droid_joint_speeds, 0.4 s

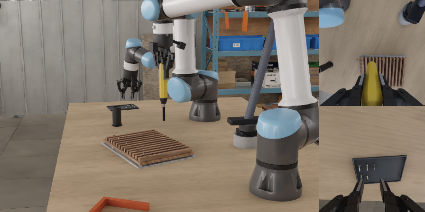R joints -54 2 140 157 93 26, 400 -688 70, 10 -25 -96, 98 17 6, 36. L joints 51 11 89 100 89 -107, 305 -107 274, -2 -1 -100, -36 93 0, 29. Camera 569 1569 539, -14 -96 -23, -99 15 0

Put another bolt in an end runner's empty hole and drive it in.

[0.31, -0.40, 0.28, -0.27, -0.05, 0.80, 0.57, 0.00, -0.39, 0.29, -0.10, 0.00, 0.00, 0.77]
